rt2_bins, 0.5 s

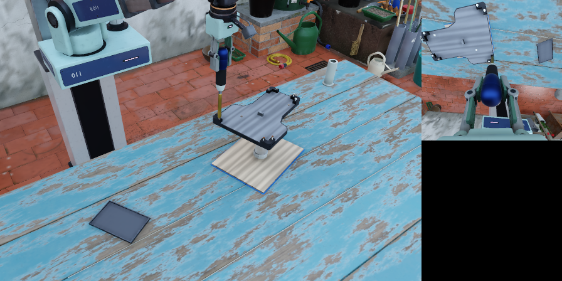R 612 216 392, -3 0 -100, 18 -98 0, 34. Base. Camera 1347 -303 878, -64 42 -65, 55 83 0

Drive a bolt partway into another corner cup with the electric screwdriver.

0 188 153 137 126 129 128 255 128 128 128
